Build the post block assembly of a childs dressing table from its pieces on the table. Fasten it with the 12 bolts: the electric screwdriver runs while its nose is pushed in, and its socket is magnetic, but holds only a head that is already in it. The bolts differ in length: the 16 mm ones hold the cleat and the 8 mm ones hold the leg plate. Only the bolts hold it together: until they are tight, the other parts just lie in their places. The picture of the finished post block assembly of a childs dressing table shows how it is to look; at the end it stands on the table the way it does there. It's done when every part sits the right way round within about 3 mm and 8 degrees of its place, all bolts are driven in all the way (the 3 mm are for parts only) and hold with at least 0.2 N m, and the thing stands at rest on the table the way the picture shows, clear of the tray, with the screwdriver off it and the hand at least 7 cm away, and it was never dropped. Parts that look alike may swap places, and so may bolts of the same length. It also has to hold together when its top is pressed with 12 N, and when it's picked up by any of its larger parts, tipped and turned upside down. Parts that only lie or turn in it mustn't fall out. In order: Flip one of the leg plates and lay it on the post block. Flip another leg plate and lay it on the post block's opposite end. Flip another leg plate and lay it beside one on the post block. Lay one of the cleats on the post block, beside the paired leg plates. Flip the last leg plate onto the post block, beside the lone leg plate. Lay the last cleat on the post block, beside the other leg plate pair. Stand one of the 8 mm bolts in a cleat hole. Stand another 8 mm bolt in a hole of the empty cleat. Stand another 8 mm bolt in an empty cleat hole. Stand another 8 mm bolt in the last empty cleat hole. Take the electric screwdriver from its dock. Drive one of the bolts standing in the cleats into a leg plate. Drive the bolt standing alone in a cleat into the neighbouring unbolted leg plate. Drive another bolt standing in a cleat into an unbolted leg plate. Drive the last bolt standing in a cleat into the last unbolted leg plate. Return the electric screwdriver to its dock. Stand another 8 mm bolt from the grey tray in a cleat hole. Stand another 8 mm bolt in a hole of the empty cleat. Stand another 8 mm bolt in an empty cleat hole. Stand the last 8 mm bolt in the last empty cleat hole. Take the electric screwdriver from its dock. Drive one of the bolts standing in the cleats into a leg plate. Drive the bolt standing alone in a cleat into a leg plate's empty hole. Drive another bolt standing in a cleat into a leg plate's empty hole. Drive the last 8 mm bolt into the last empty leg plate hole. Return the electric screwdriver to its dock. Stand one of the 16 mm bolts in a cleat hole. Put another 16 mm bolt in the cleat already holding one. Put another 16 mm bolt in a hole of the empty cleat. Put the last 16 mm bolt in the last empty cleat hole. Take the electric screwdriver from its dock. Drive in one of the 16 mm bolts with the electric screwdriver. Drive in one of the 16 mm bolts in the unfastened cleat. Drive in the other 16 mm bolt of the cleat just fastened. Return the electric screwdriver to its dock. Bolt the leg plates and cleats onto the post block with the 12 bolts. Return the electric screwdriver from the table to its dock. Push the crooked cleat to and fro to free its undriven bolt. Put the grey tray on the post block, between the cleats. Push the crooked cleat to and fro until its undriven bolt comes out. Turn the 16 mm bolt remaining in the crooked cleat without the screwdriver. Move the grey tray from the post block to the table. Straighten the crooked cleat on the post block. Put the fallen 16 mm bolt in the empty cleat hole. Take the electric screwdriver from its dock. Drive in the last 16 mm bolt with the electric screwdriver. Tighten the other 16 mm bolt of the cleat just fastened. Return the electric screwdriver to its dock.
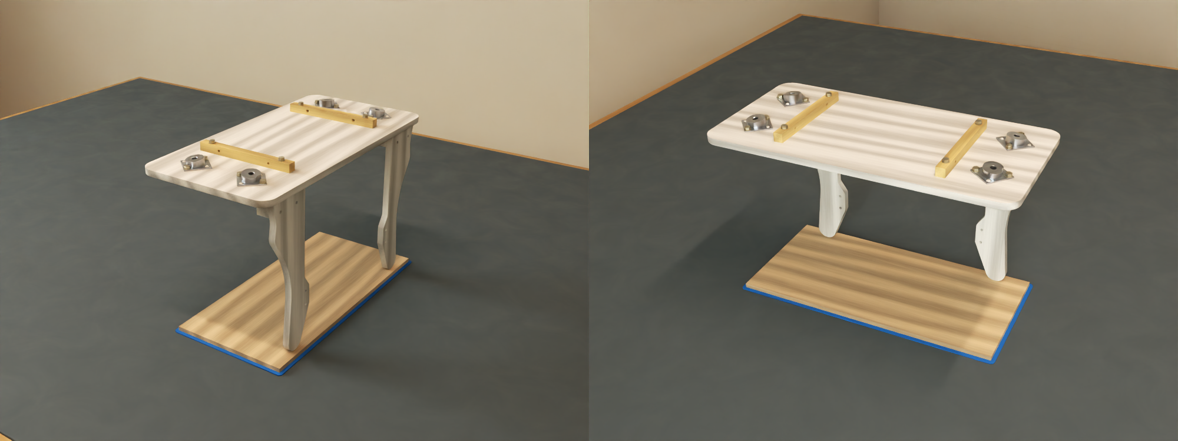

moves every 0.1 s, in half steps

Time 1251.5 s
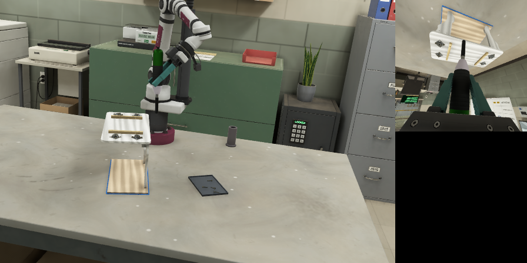C519 R467583619437572469538494408035

R599496456491488492500
R602498459491488492500
R604500465492488489500
R610502473492488489500
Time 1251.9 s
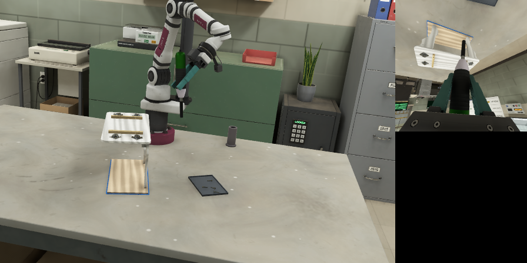C519 R488583611444573461545487412035

R612502484492490489500
R614504490494490489500
R612506494494488489500
R612506499493488488500
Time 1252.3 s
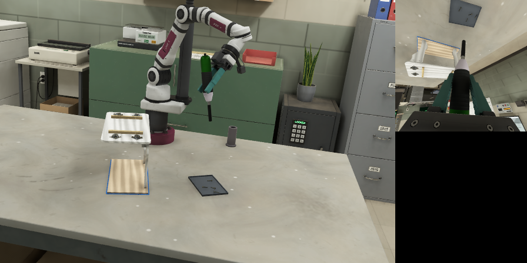C519 R514584609453575453550479416035

R612508507495488486500
R611508515496488488500
R606510526497488490500
R605512537497488490500
